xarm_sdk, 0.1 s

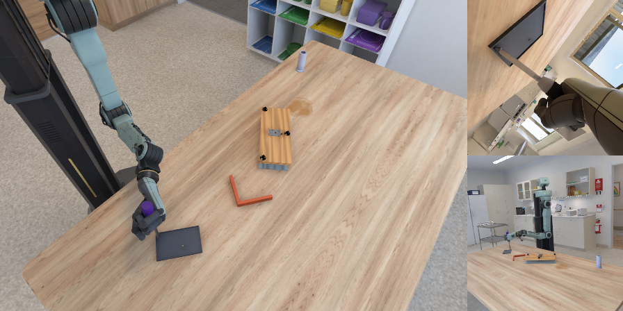R 74 -566 162, -78 -62 -5, 62 -77 -13, 0, tips 44 76 123, 27 49 77, 7 48 77, -13 45 71. Base. Camera 229 -986 945, 21 59 -78, 94 -34 0
arm.set_servo_cartesian([74.0, -566.0, 161.9, -112.5, 81.9, 106.1])
arm.set_gripper_position(0)
arm.move_thumb(44.0, 75.7, 123.3)
arm.move_index(27.2, 49.2, 77.5)
arm.move_middle(7.1, 48.3, 77.3)
arm.move_ring(-13.3, 45.1, 70.6)
base.move(0.0, 0.0, 0.0)

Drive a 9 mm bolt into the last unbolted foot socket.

arm.set_servo_cartesian([89.1, -588.1, 160.3, -108.6, 74.6, 114.4])
arm.move_thumb(43.6, 76.9, 122.5)
arm.move_index(27.9, 56.2, 70.5)
arm.move_middle(6.9, 56.2, 73.1)
arm.move_ring(-13.7, 47.3, 67.7)
base.move(0.0, 0.1, 0.0)
